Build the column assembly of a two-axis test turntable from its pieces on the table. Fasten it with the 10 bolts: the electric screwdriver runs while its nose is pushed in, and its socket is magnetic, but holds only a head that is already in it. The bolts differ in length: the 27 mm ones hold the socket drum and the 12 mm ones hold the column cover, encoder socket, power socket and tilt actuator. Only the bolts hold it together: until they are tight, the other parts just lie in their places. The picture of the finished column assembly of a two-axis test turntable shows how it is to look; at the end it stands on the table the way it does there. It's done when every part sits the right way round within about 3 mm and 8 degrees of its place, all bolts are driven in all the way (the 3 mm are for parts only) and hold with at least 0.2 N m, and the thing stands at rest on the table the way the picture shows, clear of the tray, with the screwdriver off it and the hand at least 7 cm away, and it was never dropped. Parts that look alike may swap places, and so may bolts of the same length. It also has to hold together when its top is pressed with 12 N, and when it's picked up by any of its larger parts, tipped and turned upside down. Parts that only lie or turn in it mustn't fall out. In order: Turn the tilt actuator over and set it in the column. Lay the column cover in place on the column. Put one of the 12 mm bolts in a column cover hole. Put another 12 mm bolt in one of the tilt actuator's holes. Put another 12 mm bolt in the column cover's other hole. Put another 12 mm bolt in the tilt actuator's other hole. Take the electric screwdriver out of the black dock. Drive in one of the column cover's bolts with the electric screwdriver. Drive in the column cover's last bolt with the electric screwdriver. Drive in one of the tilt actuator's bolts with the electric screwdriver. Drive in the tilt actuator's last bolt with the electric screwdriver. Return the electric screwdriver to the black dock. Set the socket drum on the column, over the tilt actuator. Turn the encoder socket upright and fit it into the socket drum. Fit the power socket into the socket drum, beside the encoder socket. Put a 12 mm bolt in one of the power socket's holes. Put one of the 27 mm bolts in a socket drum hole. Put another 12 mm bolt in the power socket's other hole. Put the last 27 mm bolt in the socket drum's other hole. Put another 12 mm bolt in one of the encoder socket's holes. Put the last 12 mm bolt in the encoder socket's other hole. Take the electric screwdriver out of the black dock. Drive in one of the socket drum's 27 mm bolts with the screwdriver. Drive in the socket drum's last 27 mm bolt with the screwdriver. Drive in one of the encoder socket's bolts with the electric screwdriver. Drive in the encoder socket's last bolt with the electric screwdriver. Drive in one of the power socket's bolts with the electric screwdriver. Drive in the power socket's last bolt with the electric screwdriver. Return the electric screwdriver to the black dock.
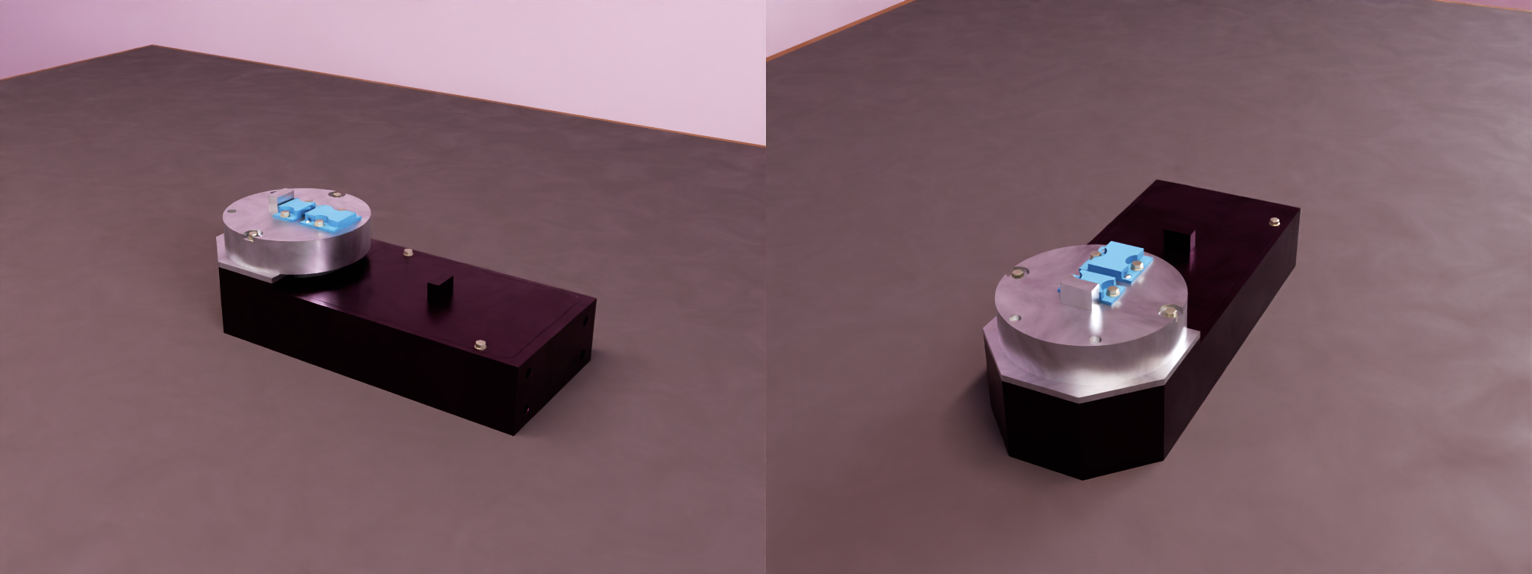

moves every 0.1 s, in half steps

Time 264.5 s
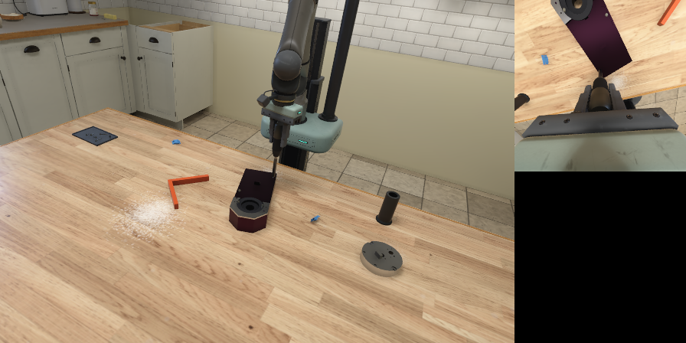C532 R523609476500600500423500564031e538511553

hold
R500510500
hold
hold
hold
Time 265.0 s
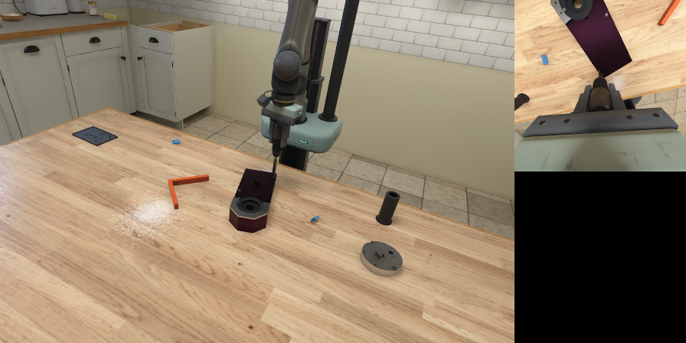C532 R523609476500600500423500564031e538511553

hold
hold
hold
R500510500
hold
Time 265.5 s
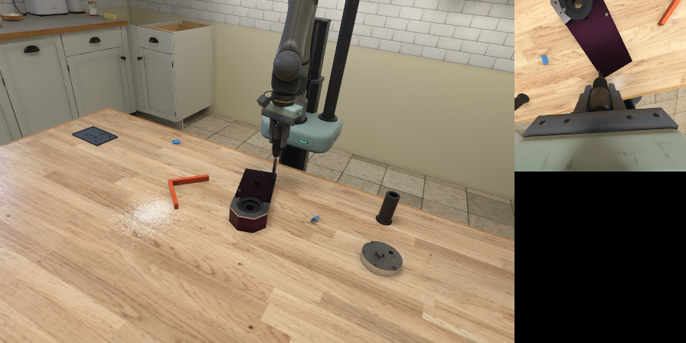C532 R523609476500600500423500564031e538511553

hold
hold
hold
R500510500
hold
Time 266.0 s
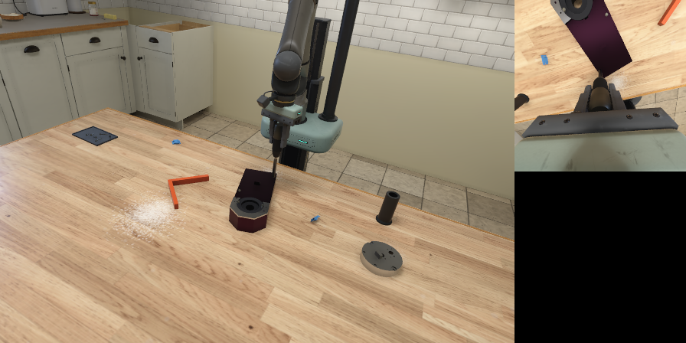C532 R523609476500600500423500564031e538511553

hold
hold
R500510500
hold
R500510500
